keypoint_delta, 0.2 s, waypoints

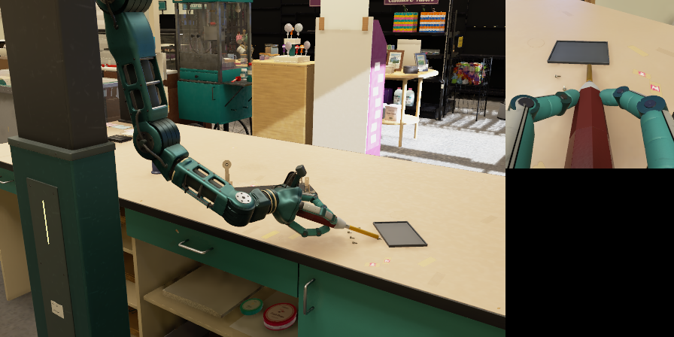R 183 485 1171, 90 42 9, -12 46 -88, 24, tips 0 -21 151, 18 11 151, -16 9 151. Base. Camera 543, 0 28 96, 100 1 0

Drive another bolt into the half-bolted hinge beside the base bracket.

R499499500498507486502493513t499525486i480477485m518478485
